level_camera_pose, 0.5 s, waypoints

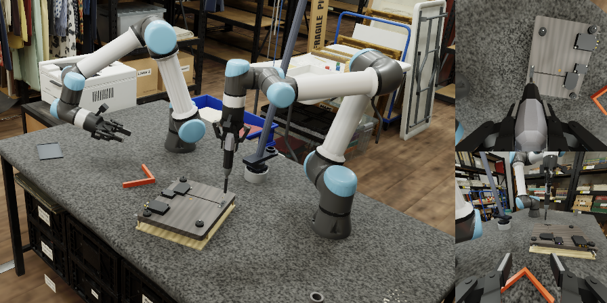R -337 835 1751, 95 23 -23, -24 -1 -97, 60. L 74 740 1548, 0 100 -2, -97 1 23, 32. Camera 1032, 4 44 90, 100 -9 0
R416709688595523477476499403060 L519685637500600498403501523032

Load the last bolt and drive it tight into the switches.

R416709688595523477477499403060 L519687637500600498403501523022
